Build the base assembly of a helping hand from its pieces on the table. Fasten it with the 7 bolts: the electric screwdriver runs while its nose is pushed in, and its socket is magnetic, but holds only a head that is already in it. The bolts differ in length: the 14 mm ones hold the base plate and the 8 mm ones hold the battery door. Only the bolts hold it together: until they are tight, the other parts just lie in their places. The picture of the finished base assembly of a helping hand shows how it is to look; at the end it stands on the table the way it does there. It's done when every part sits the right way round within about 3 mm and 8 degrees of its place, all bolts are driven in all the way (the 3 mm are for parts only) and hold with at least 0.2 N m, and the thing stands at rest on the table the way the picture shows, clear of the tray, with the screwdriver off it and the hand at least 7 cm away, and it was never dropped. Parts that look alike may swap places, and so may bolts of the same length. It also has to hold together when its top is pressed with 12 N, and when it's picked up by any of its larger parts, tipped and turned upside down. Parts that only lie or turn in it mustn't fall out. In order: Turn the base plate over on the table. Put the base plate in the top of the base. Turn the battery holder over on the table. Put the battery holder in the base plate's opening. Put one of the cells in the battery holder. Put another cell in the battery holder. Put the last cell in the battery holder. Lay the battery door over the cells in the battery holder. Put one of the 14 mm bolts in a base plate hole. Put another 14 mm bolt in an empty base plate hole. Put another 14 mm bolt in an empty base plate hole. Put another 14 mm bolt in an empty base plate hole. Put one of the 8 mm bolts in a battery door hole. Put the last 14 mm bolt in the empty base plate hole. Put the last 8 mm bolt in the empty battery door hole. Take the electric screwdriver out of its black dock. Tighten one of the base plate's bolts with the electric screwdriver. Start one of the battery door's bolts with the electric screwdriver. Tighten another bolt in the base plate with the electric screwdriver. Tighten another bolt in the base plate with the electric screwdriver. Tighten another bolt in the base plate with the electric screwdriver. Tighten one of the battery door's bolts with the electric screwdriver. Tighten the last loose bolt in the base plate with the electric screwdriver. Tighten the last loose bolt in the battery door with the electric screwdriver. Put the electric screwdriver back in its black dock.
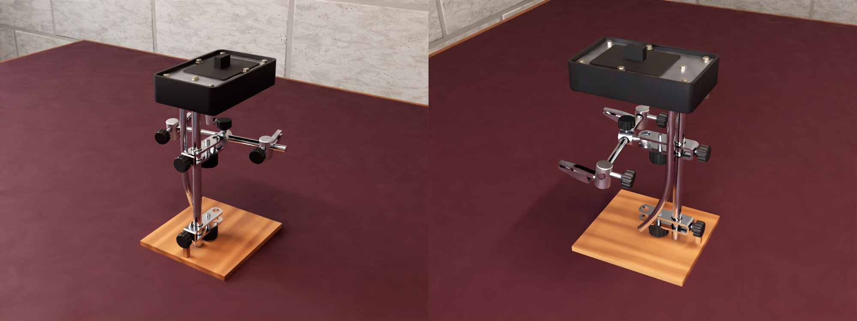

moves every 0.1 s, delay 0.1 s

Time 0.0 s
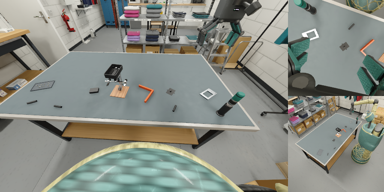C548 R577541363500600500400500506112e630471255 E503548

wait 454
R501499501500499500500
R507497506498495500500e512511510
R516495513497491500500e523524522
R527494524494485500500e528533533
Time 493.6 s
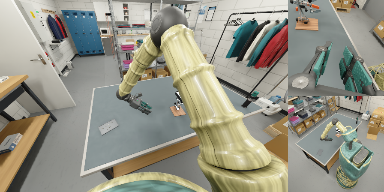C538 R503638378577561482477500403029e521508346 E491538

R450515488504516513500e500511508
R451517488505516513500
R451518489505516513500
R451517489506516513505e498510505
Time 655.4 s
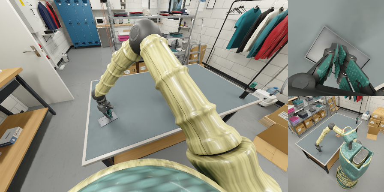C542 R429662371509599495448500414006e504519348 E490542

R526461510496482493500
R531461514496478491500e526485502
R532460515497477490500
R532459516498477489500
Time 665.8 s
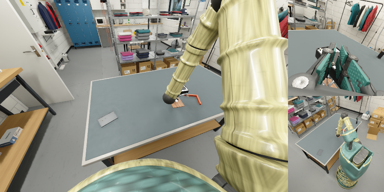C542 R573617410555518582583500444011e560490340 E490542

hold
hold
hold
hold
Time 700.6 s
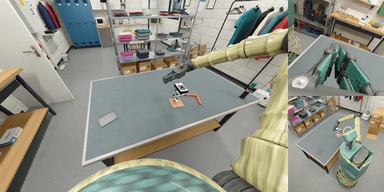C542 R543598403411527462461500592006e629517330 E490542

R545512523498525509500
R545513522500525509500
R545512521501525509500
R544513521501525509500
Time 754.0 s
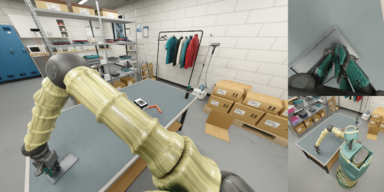C532 R366674314501600491401500487007e443525325 E465532

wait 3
R500498500
R501490501499500500500e509497510
R504481504498501500500e518493521
R513474513496503500500
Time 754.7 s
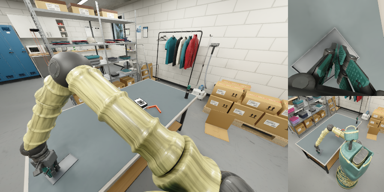C532 R366671314501600491401500487007e445524327 E465532

R522472522493505500500
R529475528491507500500
R533477532490508499500
R536479532489508499500
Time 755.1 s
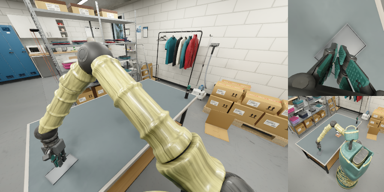C532 R378659326500598479400499498007e464517345 E465532

R536480531489508500500
R535479531489508500500
R534478532489508500500
R535478533489508500500e557503534
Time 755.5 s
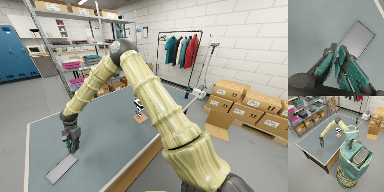C532 R392650338496594465400499509007e481516358 E465532

R536478532490508501500
R536479533490508501500
R534479533490507501500e557510524
R534480533489507502500
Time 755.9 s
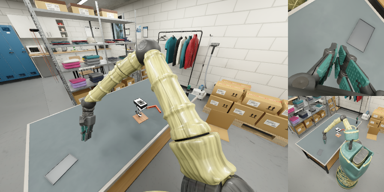C532 R408641352489587452402499521007e506517370 E465532

R536480533489508502500
R536479532490508502500
R534479530491507503500e553511511
R533479532491507503500
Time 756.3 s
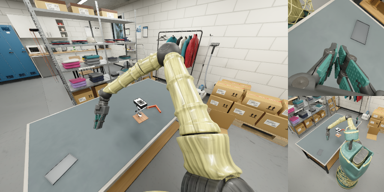C532 R423631367479578441405499532007e531520378 E465532

R535480535490508503500
R536480535490508504500e551515505
R537482533491507504500
R537483533491507504500
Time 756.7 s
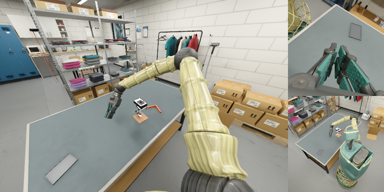C532 R439622382467568434410499544007e555526381 E465532

R537484534491508504500e545519500
R537483533491508505500
R538483532491508505500
R537485531491507505500
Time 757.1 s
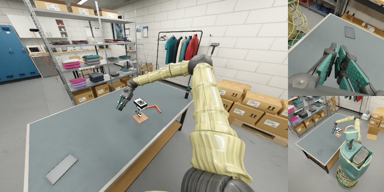C532 R456615397454555431416499555007e575534380 E465532

R537486532491507506500e535521495
R538489533492508506500
R539491533492508506500
R539493532492508507500
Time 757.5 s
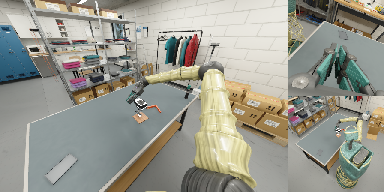C532 R475609413440540431425500566007e594544377 E465532

R539498532492508507500e526524495
R540505534493508507500
R539512534493507507500
R536513531494507507500
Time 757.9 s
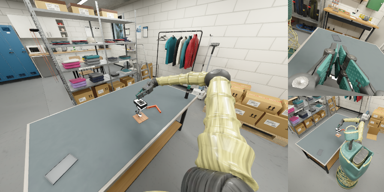C532 R493610428428525435433500574007e603554375 E465532

R529514524495506506500
R516516512497503503500
R504517503499501501500
R498510499
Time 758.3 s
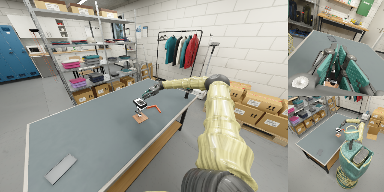C532 R502617435423518439437500578007e604559375 E465532

hold
hold
hold
hold
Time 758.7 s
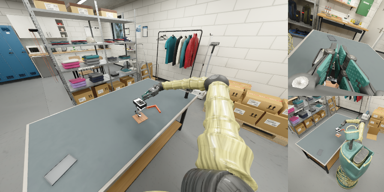C532 R501618434423518439438500578007e603560375 E465532

hold
hold
hold
hold
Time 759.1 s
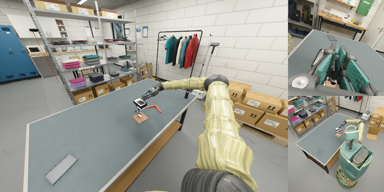C532 R502618435423518439438500578007e604560376 E465532

hold
hold
hold
hold
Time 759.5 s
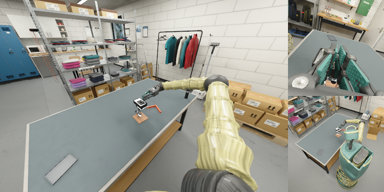C532 R502618435423518439438500578007e604560376 E465532

hold
hold
hold
hold
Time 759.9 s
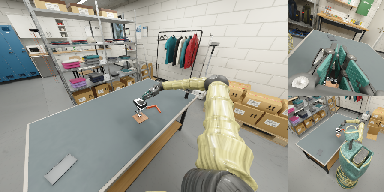C532 R502618435423518439438500578007e604560376 E465532

hold
hold
hold
hold
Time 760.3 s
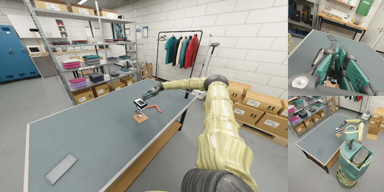C532 R502618435423518439438500578007e604560376 E465532

hold
hold
hold
hold
hold
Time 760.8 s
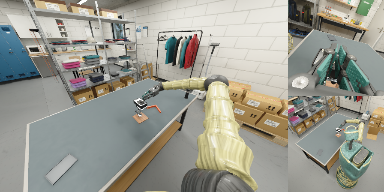C532 R502618435423518439438500578007e604560376 E465532

hold
hold
hold
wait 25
R499501500
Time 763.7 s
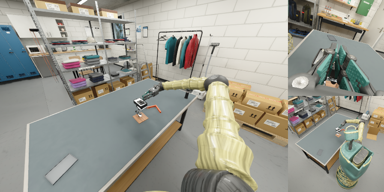C532 R502618435423518439438500578007e604560376 E465532

R498503500
R498504501
R498504501
hold
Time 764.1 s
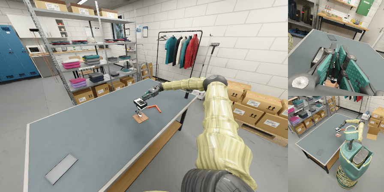C532 R502620436423518439438500578007e603560377 E465532

R499501500
hold
R499500499
R499500499
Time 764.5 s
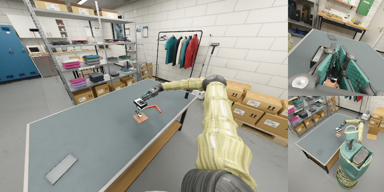C532 R501620436423518439438500578007e602560377 E465532

R500501499
hold
hold
hold
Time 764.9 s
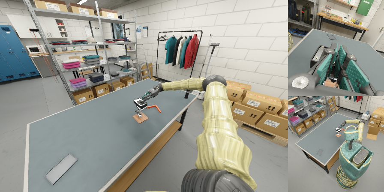C532 R502621436423518439438500578007e603561377 E465532

R499500499
R499501499
hold
R500500499
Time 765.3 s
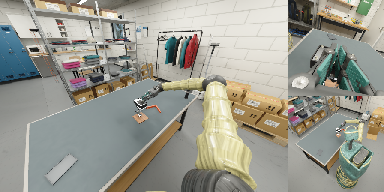C532 R501621436423518439438500578007e602561377 E465532

hold
R500501500
hold
R499500500
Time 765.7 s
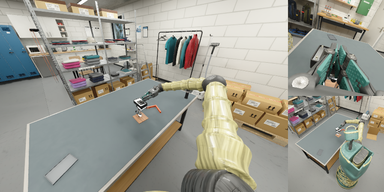C532 R502621436423518439438500578007e602561378 E465532

hold
hold
hold
hold
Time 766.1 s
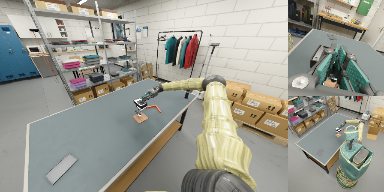C532 R501621436423518439438500578007e602561377 E465532

R500500499
Re478470504
hold
hold
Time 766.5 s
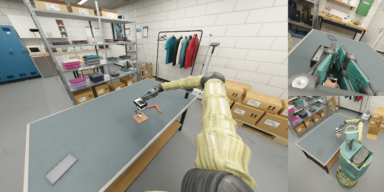C532 R501621436423517439438500578007e598556378 E464532

hold
hold
hold
hold
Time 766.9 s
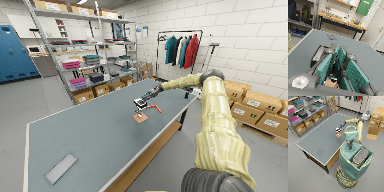C532 R501621436423518439438500578007e597553378 E465532

hold
hold
hold
hold
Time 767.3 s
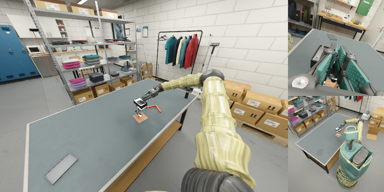C532 R502621436423518439438500578007e597553378 E465532

hold
hold
R499499500
R499499500500500500504
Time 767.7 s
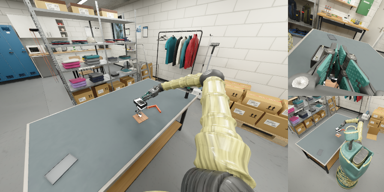C532 R502621436423518439438500578007e597553378 E465532

hold
hold
hold
hold
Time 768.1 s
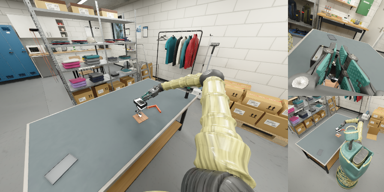C532 R501621436423518439438500578011e597553378 E465532

hold
hold
hold
R500498499
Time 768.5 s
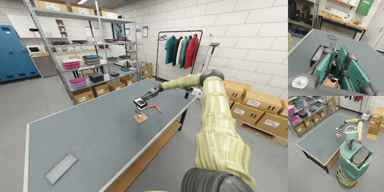C532 R501621436423518439438500578011e597553378 E465532

R500497499
R500496499
R499495499
R499495499500500500509
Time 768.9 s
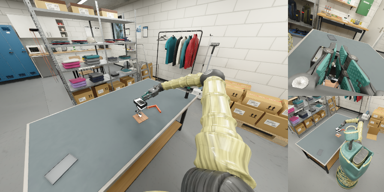C532 R502620436423518439438500578011e597552378 E465532

R499496499
hold
R500499500
hold
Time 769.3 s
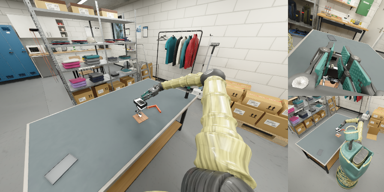C532 R501619436423518439438500578020e597552378 E465532

hold
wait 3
Re482479503
hold
hold
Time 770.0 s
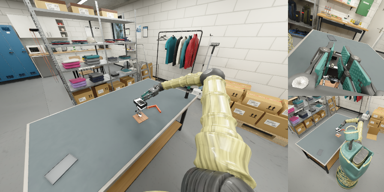C532 R501619436423517439438500578020e592547378 E465532

hold
hold
hold
hold
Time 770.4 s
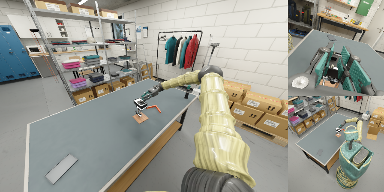C532 R502619436423518439438500578020e593548379 E465532

hold
hold
hold
hold
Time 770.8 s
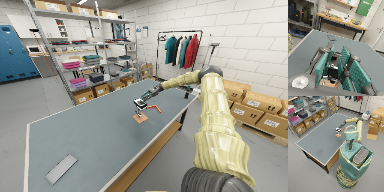C532 R502619436423518439438500578020e593548379 E465532

hold
hold
hold
R499499499
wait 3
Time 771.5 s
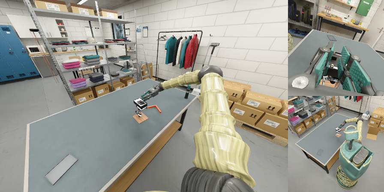C532 R501619436423518439438500578020e593547379 E465532

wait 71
R500499499500500500503
R501495501501500499500
R502487505501500498500
R494479510504500495500
R481473514508500490500
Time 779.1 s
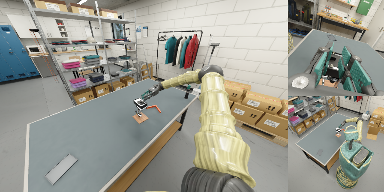C532 R502617437423519439438500578023e593546378 E465532

R469470515510500487500
R462469513511500486504
R465473510510500488500
R474481506508500491497
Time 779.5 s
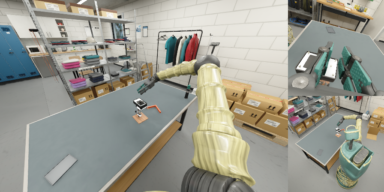C532 R488603444429542443438500578027e576529376 E465532

R486490504505500494500
R497497503
hold
hold
